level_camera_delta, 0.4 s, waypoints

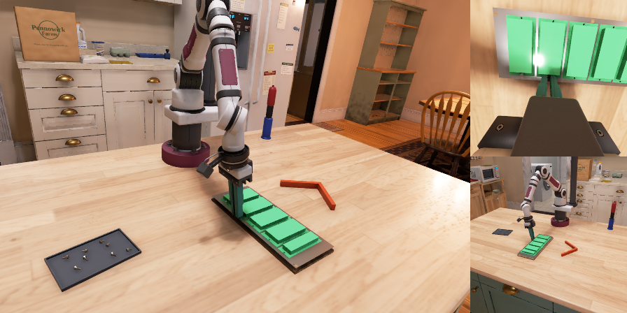R 43 402 607, 14 99 10, 59 0 -81, 6. Camera 431, 4 39 92, 100 -9 0

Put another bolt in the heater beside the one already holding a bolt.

R500500500501500500515
